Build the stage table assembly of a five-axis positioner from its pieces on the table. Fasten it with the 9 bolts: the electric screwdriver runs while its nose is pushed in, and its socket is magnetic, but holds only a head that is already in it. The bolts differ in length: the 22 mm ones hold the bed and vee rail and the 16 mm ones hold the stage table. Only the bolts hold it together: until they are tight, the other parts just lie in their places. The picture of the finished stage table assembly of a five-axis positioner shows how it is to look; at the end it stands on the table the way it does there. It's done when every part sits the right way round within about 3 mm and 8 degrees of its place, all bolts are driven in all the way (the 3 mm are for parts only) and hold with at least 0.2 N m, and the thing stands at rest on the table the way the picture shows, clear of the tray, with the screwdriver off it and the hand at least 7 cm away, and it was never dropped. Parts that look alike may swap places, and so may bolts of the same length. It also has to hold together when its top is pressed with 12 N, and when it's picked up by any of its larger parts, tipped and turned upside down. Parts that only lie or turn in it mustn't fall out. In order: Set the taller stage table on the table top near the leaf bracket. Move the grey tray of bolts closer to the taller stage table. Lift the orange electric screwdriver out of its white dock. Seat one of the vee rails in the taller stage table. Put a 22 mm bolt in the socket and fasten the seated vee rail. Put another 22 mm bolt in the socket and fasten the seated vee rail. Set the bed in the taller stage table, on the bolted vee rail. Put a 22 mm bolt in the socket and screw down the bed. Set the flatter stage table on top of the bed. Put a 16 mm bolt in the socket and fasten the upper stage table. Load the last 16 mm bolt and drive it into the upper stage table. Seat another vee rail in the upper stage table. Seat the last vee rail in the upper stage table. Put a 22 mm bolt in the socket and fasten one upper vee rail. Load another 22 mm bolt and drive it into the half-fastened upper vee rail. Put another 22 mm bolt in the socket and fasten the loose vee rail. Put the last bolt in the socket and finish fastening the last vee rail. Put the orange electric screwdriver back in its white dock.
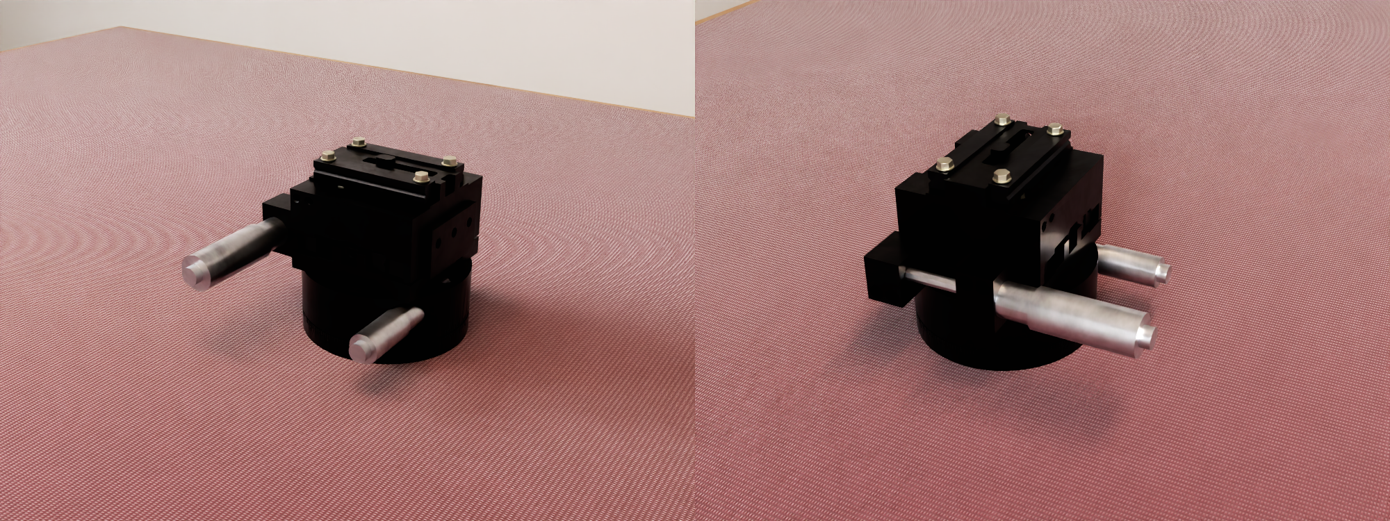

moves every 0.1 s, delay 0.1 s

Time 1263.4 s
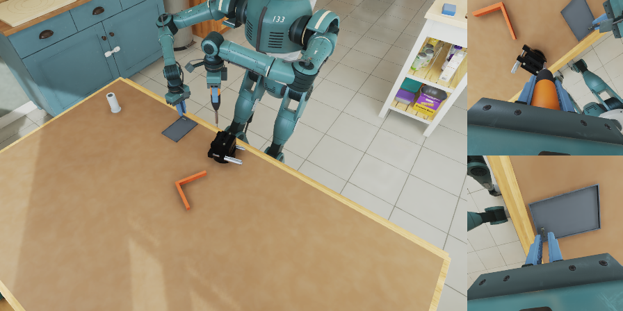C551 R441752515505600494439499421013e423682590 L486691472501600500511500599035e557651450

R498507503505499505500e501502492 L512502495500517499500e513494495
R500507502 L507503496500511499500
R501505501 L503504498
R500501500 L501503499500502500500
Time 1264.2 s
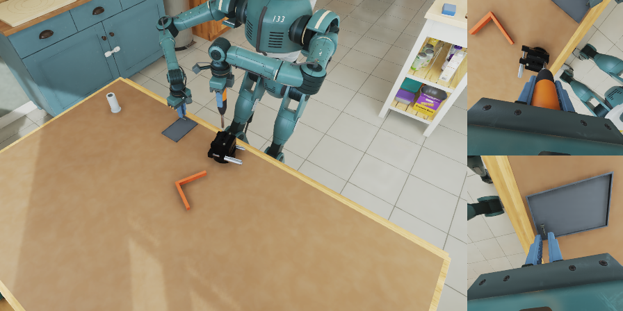C551 R440755516501600499440499420013e424683588 L490694470501600500529500596035e561651449

hold
hold
hold
hold
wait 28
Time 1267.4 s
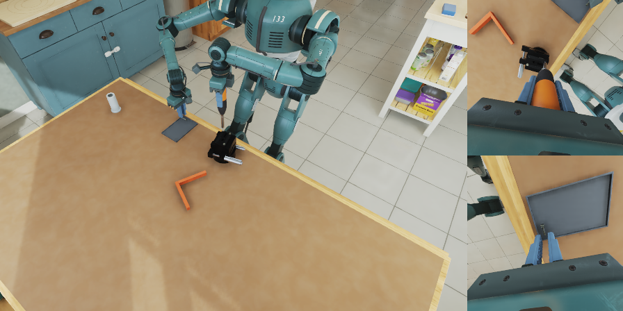C551 R440755516501600499440499420013e424683588 L490694470502600500529500596035e561651449

hold
hold
hold
hold
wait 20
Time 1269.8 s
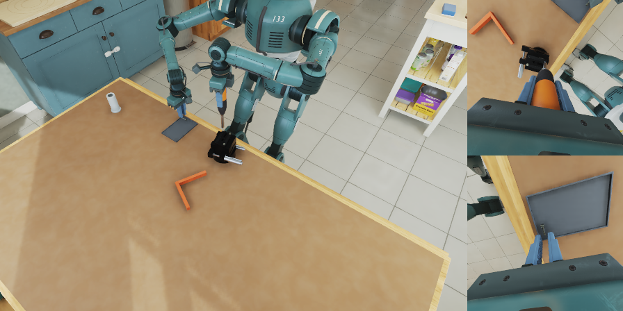C551 R440755516501600499440499420013e424683588 L490694470502600500529500596035e561651449

hold
hold
hold
hold
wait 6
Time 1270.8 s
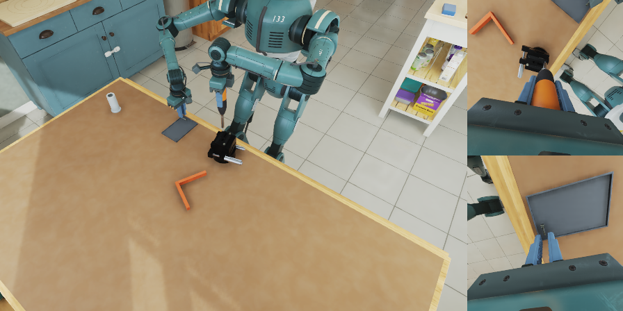C551 R440755516501600499440499420013e424683588 L490694470501600500529500596035e561651449

hold
hold
hold
hold
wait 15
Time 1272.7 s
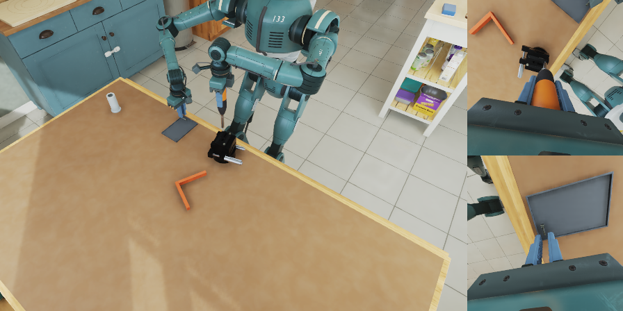C551 R440755516501600499440499420013e424683588 L490694470502600500529500596035e561651449

hold
hold
hold
hold
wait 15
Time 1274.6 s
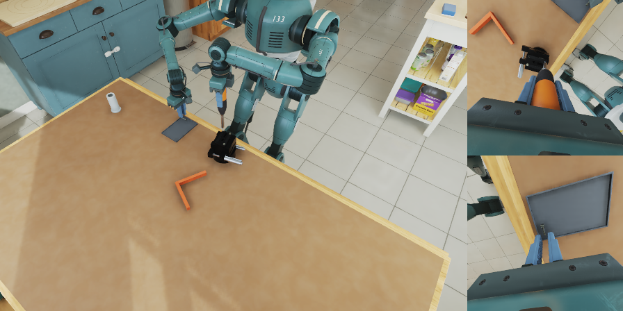C551 R440755516501600499440499420013e424683588 L490694470501600500529500596035e561651449

hold
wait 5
L500500501
L500502501
L500502500
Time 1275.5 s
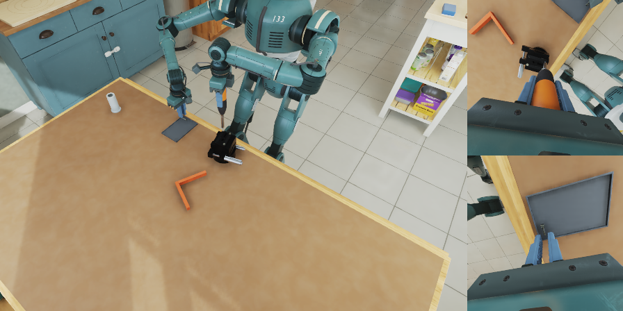C551 R440755516501600499440499420013e424683588 L490695470501600500529500596035e561652449

L500502500
L500502500
L500502501
L500502501
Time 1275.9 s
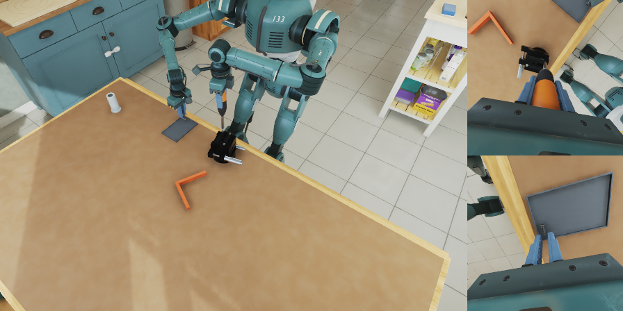C551 R440755516501600499440499420013e424683588 L490696470502600500529500596035e561652449

L500503500
L500504500
L500504500
L500504500
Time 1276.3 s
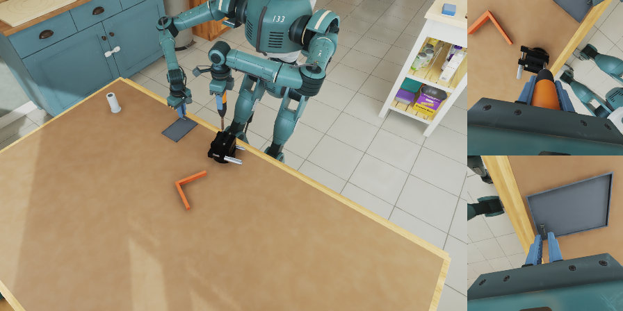C551 R440755516501600499440499420013e424683588 L490698470502600500529500596035e561653449

L500504500
L500504500
L500503501
L500499500
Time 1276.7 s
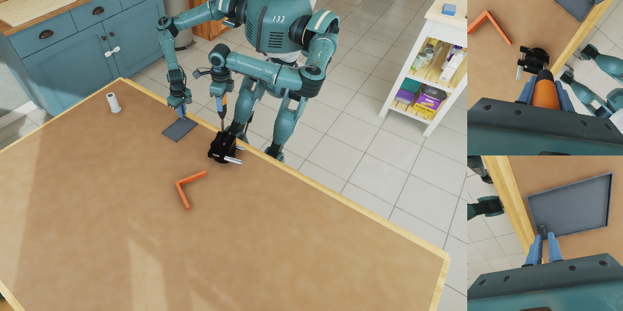C551 R440755516501600499440499420013e424683588 L489700470502600500529500596035e561654449

hold
hold
hold
hold
hold
